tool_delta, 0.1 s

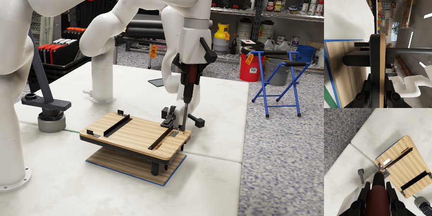R 107 332 1001, -2 100 -8, -89 -6 -45, 34. L 45 526 1026, -38 4 -92, -2 -100 -3, 23. Camera 610, 2 40 91, 100 -5 0

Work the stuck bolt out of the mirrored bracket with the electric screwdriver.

R498496500503498500466 L500499502502500500477
